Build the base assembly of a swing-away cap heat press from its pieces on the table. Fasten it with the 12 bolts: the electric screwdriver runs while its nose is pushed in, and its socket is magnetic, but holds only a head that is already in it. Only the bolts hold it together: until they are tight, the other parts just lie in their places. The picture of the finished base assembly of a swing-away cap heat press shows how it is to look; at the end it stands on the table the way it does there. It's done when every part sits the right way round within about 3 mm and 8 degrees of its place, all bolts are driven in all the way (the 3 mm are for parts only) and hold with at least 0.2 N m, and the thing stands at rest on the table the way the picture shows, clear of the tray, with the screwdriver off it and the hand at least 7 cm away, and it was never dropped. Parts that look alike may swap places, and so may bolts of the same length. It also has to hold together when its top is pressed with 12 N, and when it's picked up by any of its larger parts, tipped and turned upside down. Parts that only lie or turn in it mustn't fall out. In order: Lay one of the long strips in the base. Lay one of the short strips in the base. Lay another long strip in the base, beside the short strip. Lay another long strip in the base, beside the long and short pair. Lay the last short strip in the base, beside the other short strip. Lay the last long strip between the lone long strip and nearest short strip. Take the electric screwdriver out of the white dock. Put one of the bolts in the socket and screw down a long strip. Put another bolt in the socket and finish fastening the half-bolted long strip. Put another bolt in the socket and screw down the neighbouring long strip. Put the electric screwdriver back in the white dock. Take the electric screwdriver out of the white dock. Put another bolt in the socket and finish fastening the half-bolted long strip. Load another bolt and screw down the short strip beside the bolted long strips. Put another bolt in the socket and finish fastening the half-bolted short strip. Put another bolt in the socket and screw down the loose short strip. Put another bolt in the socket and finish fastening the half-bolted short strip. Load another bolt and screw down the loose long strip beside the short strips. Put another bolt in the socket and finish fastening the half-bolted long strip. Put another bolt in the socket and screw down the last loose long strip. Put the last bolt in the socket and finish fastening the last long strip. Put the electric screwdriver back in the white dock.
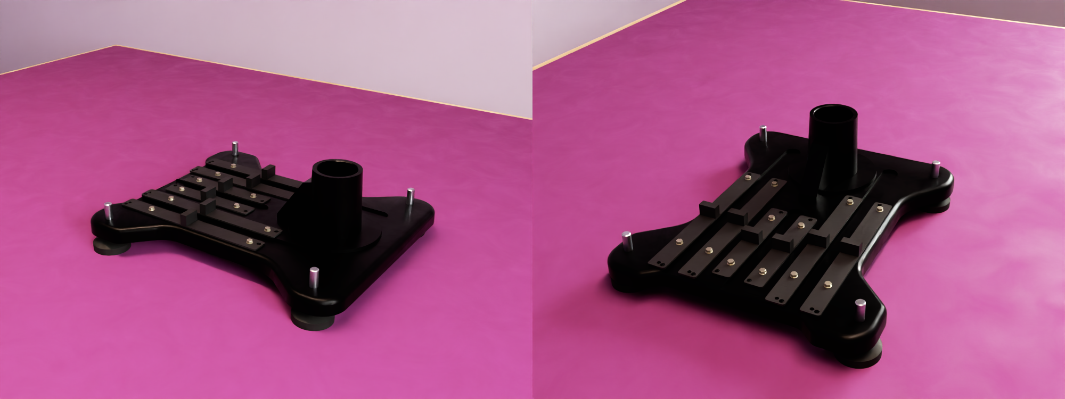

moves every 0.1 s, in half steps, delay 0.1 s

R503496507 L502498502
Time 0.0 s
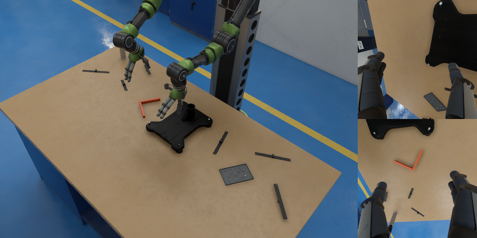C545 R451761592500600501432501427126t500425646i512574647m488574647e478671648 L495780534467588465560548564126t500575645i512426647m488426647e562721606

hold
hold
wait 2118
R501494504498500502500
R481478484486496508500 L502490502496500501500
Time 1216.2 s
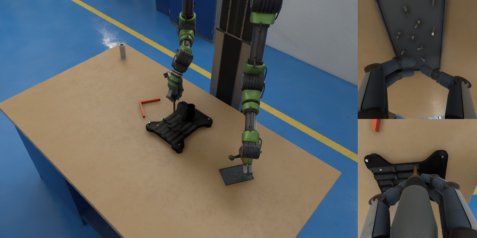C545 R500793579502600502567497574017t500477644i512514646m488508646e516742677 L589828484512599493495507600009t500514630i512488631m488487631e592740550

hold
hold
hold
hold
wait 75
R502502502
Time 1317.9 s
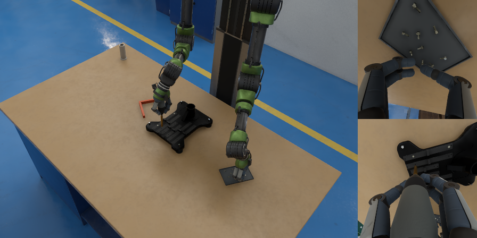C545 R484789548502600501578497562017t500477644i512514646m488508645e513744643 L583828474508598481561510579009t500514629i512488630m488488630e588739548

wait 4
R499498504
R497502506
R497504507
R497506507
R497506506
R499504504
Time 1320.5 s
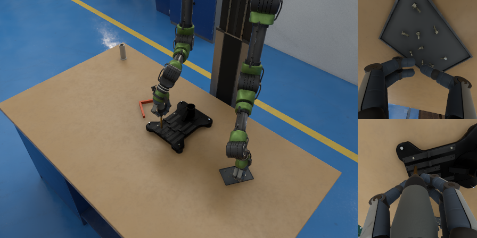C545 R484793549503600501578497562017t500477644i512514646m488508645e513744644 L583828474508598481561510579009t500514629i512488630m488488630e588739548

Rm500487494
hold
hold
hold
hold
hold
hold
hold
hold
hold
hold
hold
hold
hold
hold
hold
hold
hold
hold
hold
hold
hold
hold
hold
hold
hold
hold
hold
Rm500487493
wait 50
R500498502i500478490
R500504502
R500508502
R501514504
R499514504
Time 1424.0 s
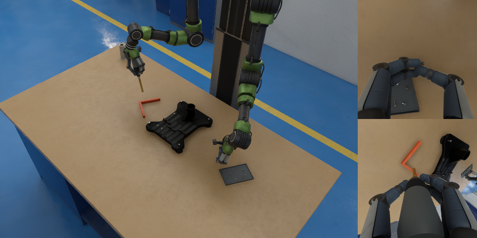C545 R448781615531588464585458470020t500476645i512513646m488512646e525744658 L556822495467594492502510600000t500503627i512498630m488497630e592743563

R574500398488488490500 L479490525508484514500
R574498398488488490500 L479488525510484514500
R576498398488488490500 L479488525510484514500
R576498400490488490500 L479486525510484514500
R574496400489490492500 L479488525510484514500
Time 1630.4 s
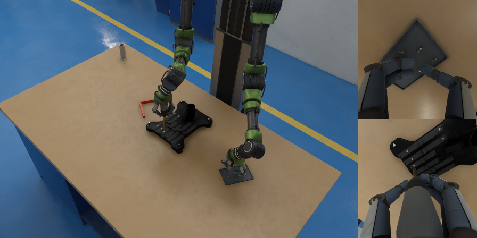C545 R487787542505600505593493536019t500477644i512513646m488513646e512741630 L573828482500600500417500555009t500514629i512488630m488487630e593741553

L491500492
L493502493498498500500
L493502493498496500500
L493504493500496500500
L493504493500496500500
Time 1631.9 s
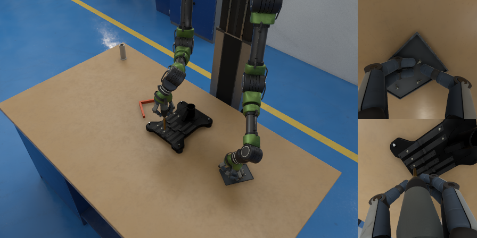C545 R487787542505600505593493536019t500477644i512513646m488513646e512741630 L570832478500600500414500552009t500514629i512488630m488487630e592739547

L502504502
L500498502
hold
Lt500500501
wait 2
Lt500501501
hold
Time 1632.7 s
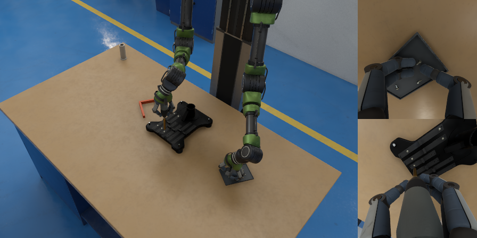C545 R487787542505600505593493536019t500477644i512513646m488513646e512741630 L570832478500600500414500552009t500513629i512488630m488487630e592739547

hold
Lt500501501
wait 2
L501500504
L501502504
hold
Rm500479490 Lt500496500i500504500m500504500
L499502504t500495500i500505500m500505500
hold
L501502504498500500500t500496500i500505500m500505500
L502502502t500496501i500504500m500505500
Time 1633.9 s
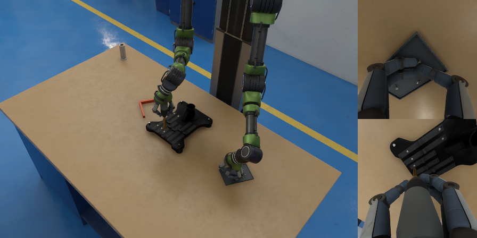C545 R487787542505600505593493536019t500477644i512513646m488513646e512741630 L570832478500600500414500552000t500509629i512492630m488491630e592739547

Lt500498499i500502499m500502499
Lt500494496i500505497m500505497
L502500502t500490493i500509495m500509495
Lt500489493i500510495m500509495
L500494502t500492495i500507496
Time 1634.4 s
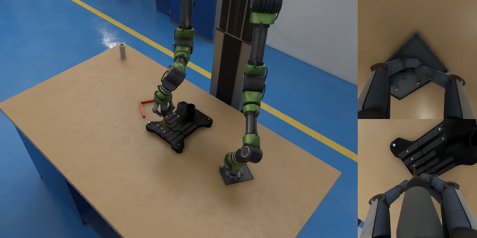C545 R487787542505600505593493536019t500477644i512513646m488513646e512741630 L570833478500600500414500552000t500503626i512497629m488496629e592739547

Lt500491494i500508496
L500494502m500507496
L500494502
L500492502t500491494
L500490502t500492495i500507496m500506497
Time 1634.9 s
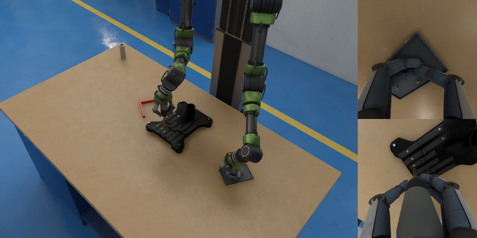C545 R487787542505600505593493536019t500477644i512513646m488513646e512741630 L570832478500600499414500552000t500503627i512497629m488498629e592739547

L500486502
L500482502t500493496i500506497m500505497
L499480504m500505497
L501482504t500494496
L501488504t500495497i500505498m500504498
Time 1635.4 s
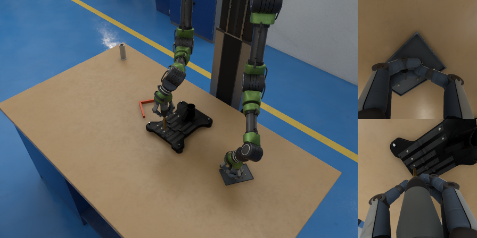C545 R487787542505600505593493536019t500477644i512513646m488513646e512741630 L570829478500600499414500552000t500503627i512497630m488498629e593740549

hold
hold
Lt500496498i500503498m500503498
Lt500497498
hold
hold
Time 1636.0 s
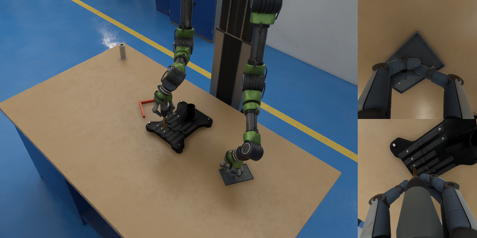C545 R487787542505600505593493536019t500477644i512513646m488513646e512741630 L570828478500600500414500552000t500503628i512497630m488497630e593740550

Lt500496498
hold
hold
Lt500497498m500503498
hold
hold
hold
hold
hold
hold
hold
hold
hold
hold
Rt500523491
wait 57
R500494502 L500496502
R500480502 L500490502
R502464500 L500480502
R505458497499500496500 L499476504
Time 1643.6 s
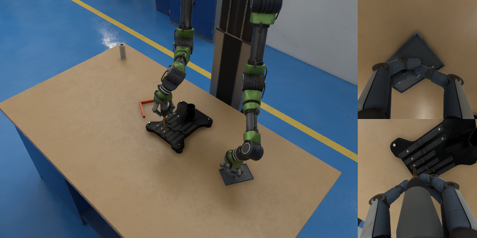C545 R487785541505600505593493536019t500477645i512513646m488513646e512741630 L570827478500600499414500552000t500503628i512497630m488497630e593740550

R510460492500502492500 L499474504500500502500
R517472483499504485500 L499478506
R525482474497504481500 L499480508499500504500
R531492467497506475500 L498482512499500506500
R536496462497506473500 L497482516499502506500
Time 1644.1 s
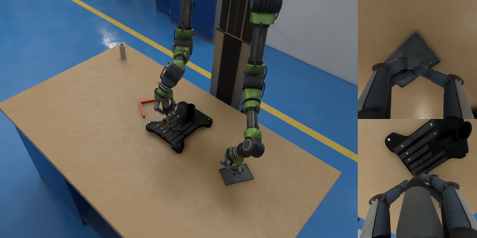C545 R491779537515599504593485534019t500477645i512513646m488513646e511740626 L570823479498600499414499552000t500503628i512497630m488497630e593741552

R538496460497508471500 L496482520497502507500
R540496461495508471500 L496482524496502509500
R540494463495508471500 L494484529495502513500
R537494466497508473500 L492484531495504515500
R535492466497508475500 L491484537493504517500
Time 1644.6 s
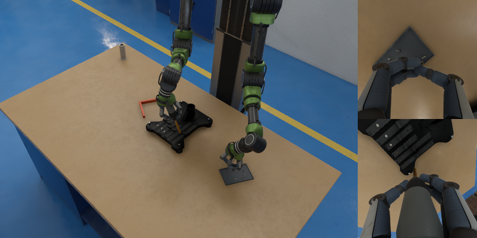C545 R500779528536593500589465529019t500477645i512513646m488513646e509737618 L569819483491600497415494553000t500503628i512497630m488497630e594742559

R535492468496506477500 L488480541492504519500
R535492466496506477500 L485478544492504521500
R535492466495506475500 L484478544492504523500
R535492464495506473500 L480476543489504524500
R536490462495506471500 L476476542489504524500
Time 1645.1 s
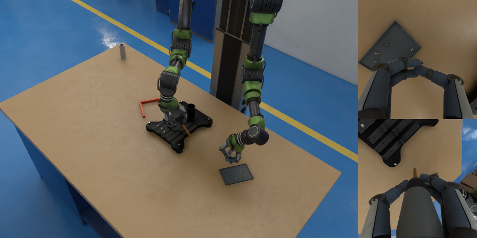C545 R509778520553585496582450526019t500477645i512513646m488513646e508734612 L565815492476597491419485556000t500503628i512497630m488497630e595744570

R536490462495508471500 L472476541489504524500
R535490464495508473500 L470476541491502525500
R535494468497508475500 L466478538493502527500
R532496471498506479500 L465480536493502527500
R530506479499506484500 L461484531493500527500
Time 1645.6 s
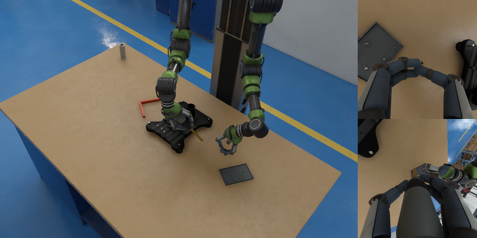C545 R517777511569571490571434524019t500477645i512513646m488513646e506731606 L558810500457589486424473560000t500503628i512497630m488497630e595745581

R531512486498504489500 L458488527495498528500
R528518493 L457494520497498526500
R523518496 L461498515500496522500
R515512499 L474500509501498515500
L487500506500498508500
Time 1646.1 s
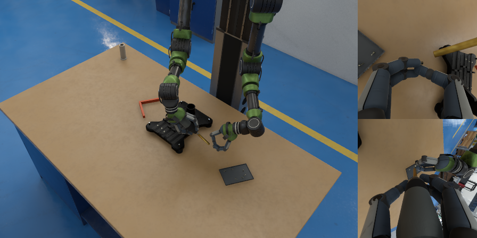C545 R523780508574567489567430523019t500477645i512513646m488513646e507730604 L549808504442579483429461559000t500503628i512497630m488497630e595744586

hold
hold
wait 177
R501498504
R503500507
R504502509
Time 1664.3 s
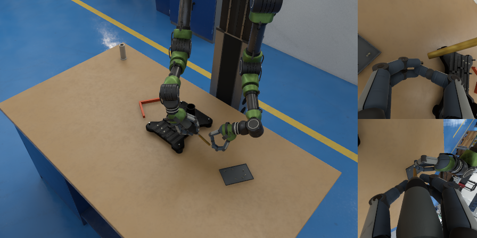C545 R524781508573567488567430523019t500477645i512513646m488513646e507729604 L548808505440578482430460559000t500503628i512497630m488497630e595744586

R504504511
R506504509
R506504509
R504504509498498502500
R503502507
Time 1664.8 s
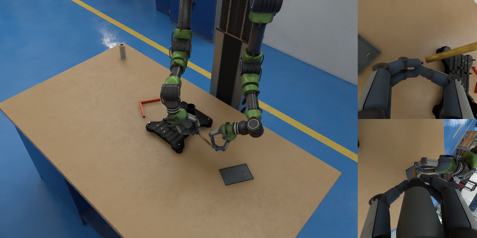C545 R525782509573567488567430523019t500477645i512513646m488513646e508730605 L548808505440578482430460559000t500503628i512497630m488497630e595744586

R503500505
R503498505500500500500
R501498504
hold
hold
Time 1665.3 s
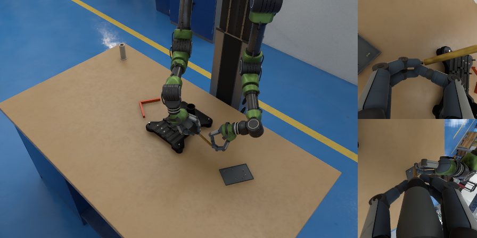C545 R526783510573567488568430524019t500477645i512513646m488513646e508731606 L548808505440578482430460559000t500503628i512497630m488497630e595744586

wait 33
R500498502
hold
R502498502
R502498502
R502500502
R502500502
R502498500496496501500
R502498500491492502500
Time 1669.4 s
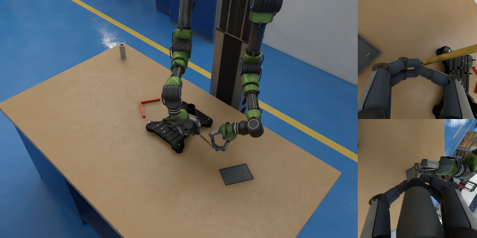C545 R526784509573567488568430523019t500477645i512513646m488513646e508731606 L548808505440578482430460559000t500503628i512497630m488497630e595744586

R504498503489490504500
R503498505489490504500 Lt500496498
R501498504496496501500
R499500506502504498500
R499500504509510498500 Lt500497498
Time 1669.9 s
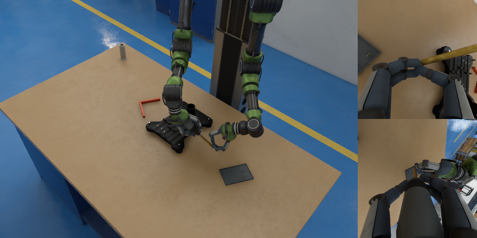C545 R527784509573568489567433532019t500477645i512513646m488513646e509732607 L548808505440578482430460559000t500503628i512497630m488497630e595744586

R500500502513512498500 Li500503498
R500498500515512497500
R500496500513512496500
R502498500
R504498503502502500500
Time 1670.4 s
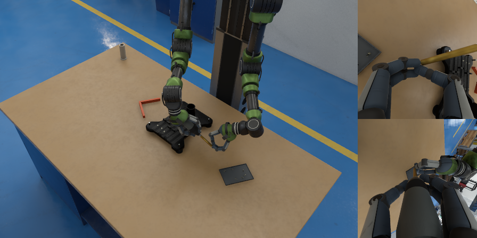C545 R527784509574567488567429520019t500477645i512513646m488513646e508730605 L548808505440578482430460559000t500503628i512497630m488497630e595744586

R503498505496496501500
R503498505491492502500 L499496504
R501498504
R500498502496496501500
R500498502
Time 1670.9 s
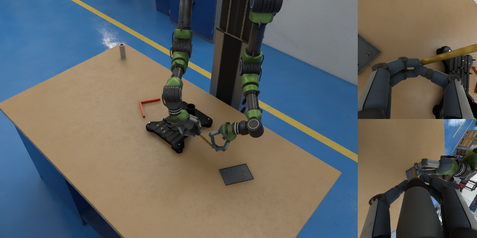C545 R527784509573567488568430522019t500477645i512513646m488513646e509731605 L548808505440578482430460559000t500503628i512497630m488497630e595744586

hold
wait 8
Lt500498499i500503499m500503499
Lt500499500i500502499m500502499
Lt500500501i500501499m500501499
Lt500501501i500501500m500501500
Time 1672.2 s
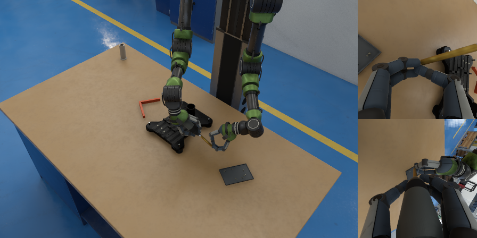C545 R527784509574567488567430523019t500477645i512513646m488513646e508731605 L548808505440578482430459559000t500503628i512497630m488496630e595744586

Lm500501500
Li500501500m500501500
Li500500499
Lt500501500m500501499
Ri500483492
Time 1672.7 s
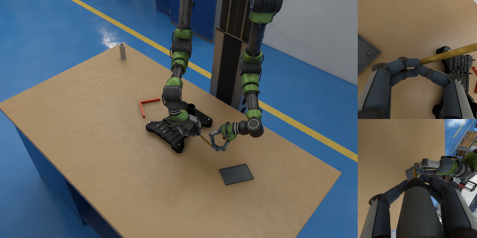C545 R527784509573567488568430523019t500477645i512513646m488513646e509731605 L548808505440578482430459559000t500503629i512496631m488496631e595744586

hold
Lt500501501
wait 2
R499496504 L500500502
R497494506
R495492505
R495490505 L499496504
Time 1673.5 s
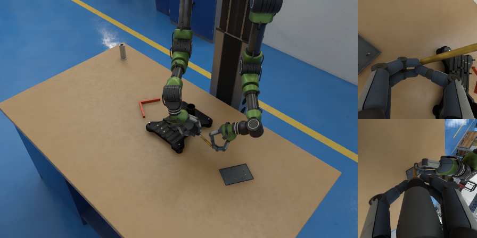C545 R527784509573567488568430523019t500477645i512513646m488513646e509731606 L548808505440578482430459559000t500504629i512495631m488496631e595744586

R493488505
R491488504 Lt500499500i500502500
R489486506 L500500502t500501500i500501500
R489486506
hold
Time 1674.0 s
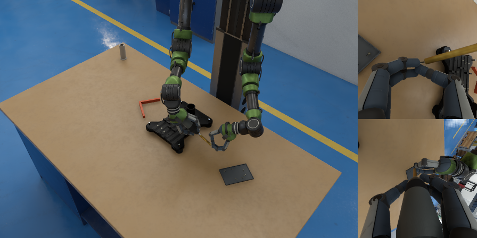C545 R525783510573567488567430523019t500477645i512513646m488513646e508731606 L548808505440578482430460559000t500504629i512496631m488496631e595744586

hold
Lt500499500
hold
hold
hold
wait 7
